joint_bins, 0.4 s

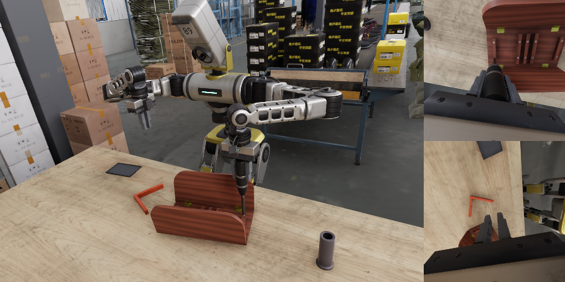R joints 92 46 -66 120 -75 111 -14, 346 -166 1043, 0 0 -100, -100 -3 0, 14. L joints 98 67 -93 116 -86 92 51, 392 284 949, 2 0 -100, 3 -100 0, 37. Torso joints 372. Base. Camera 1087 664 1462, -74 -52 -43, -53 84 -10

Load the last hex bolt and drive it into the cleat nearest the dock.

128 128 128 128 128 128 128 33 127 127 128 128 127 127 128 0 128 128 128 128
